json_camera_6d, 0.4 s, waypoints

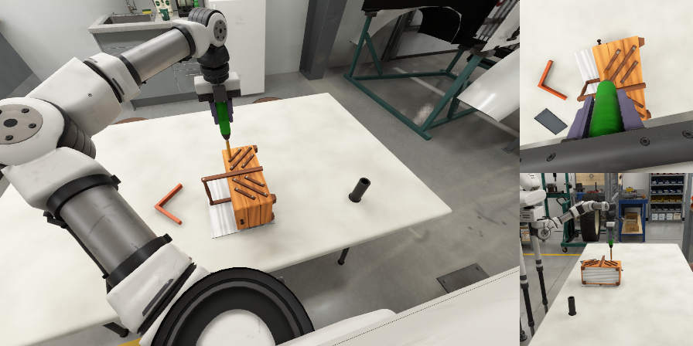R -109 -163 589, 1 65 76, 97 -20 16, 32. Base. Head -16 49. Camera 670, 0 -65 -76
{"arm": {"position": [-0.109, -0.163, 0.589], "rotation": [-0.255, -0.730, 0.634, 0.967, -0.197, 0.162], "gripper": 0.032}, "base": [0.000, 0.000, 0.000], "head": [-0.277, 0.857]}

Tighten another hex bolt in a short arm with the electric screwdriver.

{"arm": {"position": [-0.109, -0.160, 0.592], "rotation": [-0.255, -0.731, 0.632, 0.967, -0.194, 0.166], "gripper": 0.023}, "base": [0.000, 0.000, 0.000], "head": [-0.276, 0.857]}
